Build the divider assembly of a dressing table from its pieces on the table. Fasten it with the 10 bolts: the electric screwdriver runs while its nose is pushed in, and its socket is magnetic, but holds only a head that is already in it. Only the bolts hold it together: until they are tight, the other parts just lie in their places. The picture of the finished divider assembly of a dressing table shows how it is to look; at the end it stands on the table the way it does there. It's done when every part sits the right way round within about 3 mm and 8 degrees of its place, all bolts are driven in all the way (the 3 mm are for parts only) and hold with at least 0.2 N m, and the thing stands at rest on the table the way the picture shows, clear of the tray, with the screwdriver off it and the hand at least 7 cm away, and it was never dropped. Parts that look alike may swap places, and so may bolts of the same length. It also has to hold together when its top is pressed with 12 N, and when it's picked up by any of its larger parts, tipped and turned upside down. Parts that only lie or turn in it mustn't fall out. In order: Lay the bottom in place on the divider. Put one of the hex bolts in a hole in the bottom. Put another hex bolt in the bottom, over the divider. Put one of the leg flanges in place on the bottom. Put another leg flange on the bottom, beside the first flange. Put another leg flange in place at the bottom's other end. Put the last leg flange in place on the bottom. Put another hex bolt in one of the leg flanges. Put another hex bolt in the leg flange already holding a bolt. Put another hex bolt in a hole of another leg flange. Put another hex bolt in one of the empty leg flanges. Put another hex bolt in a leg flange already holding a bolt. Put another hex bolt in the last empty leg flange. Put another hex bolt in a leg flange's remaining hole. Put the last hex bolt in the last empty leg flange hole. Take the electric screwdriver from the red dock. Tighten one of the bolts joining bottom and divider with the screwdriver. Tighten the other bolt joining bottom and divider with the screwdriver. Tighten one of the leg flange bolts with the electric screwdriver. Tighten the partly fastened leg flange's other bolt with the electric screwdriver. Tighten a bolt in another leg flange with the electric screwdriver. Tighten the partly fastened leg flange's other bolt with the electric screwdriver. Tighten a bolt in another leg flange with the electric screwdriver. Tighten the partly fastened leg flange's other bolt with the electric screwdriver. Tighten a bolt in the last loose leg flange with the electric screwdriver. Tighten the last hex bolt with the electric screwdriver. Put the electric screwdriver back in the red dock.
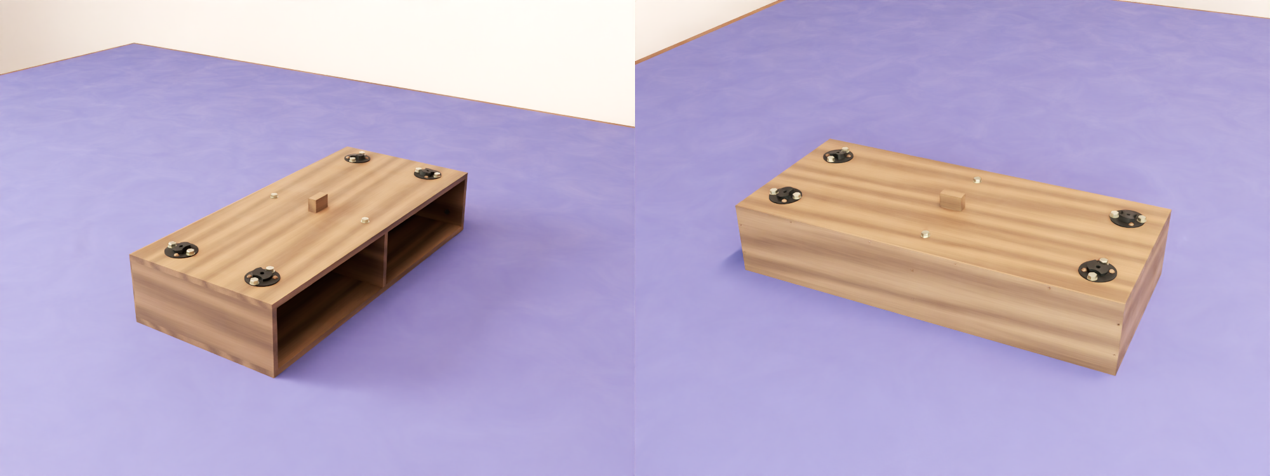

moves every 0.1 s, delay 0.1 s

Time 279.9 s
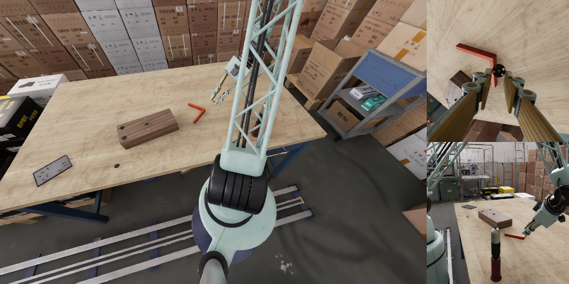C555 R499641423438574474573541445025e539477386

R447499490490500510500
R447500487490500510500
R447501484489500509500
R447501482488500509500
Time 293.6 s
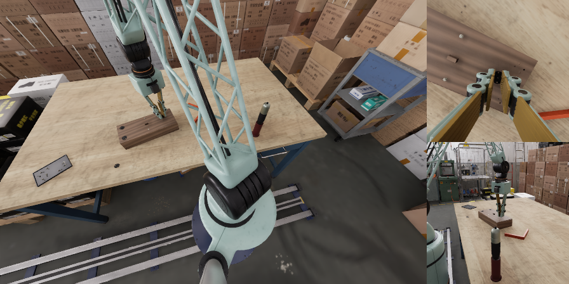C555 R424642395499600500574500568013e462458346

R505499509501534500500
R505499509501534500500
R505500509500534499500
R505500509500535499500
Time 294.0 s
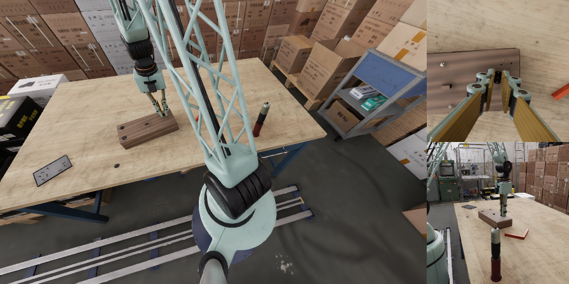C555 R426642398499600500597501523013e464458348

R504500510500535500500
R504500509501534500500
R504500508501534500500
R504500508501534500500
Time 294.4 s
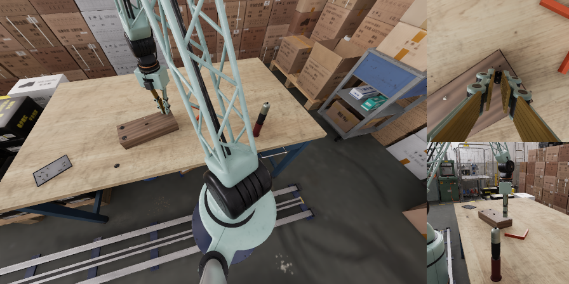C555 R428642402500600500596500472013e465459350

R504501507500533500500
R503502506500531500500
R502502505500526500500
R501501503501519500500
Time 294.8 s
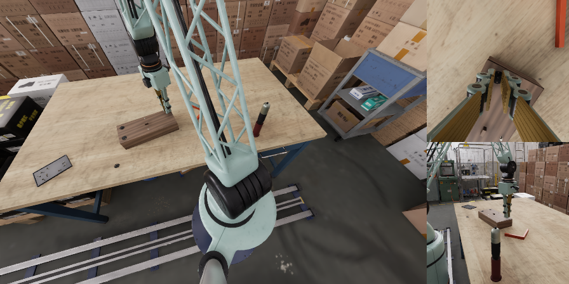C555 R429643405500600500571500430013e466460352

R501503502501512500500
R500504500500507500500
R500503500
hold
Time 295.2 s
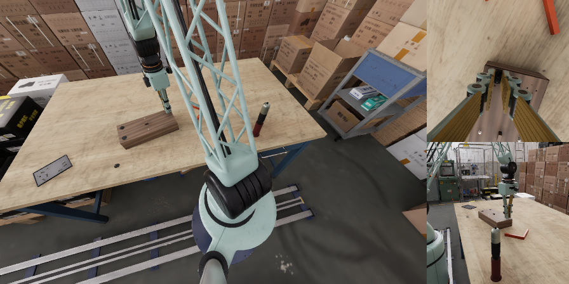C555 R430644406500600501555501417013e465460353

hold
hold
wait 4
R500500500500501500500
hold
